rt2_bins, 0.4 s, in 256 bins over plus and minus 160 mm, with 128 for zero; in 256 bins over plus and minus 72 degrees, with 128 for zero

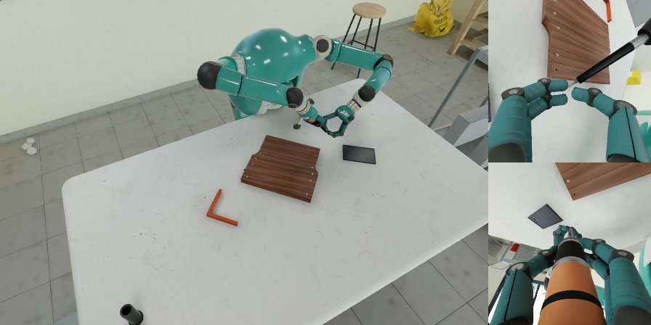R 447 -12 215, -4 63 -78, -93 -31 -21, 25, tips 0 -22 145, 12 22 146, -12 19 146. L 436 70 105, 0 -74 -67, -62 -52 58, 4, tips 0 11 130, 12 -10 131, -12 -10 131. Base. Camera 1151 -687 1065, -58 27 -77, 44 90 -1

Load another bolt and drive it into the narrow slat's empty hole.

0 130 134 126 107 124 135 235 128 128 128 128 128 128 128 128 128 135 143 134 134 144 147 246 128 128 128 128 128 128 128 128 128 128 128 128
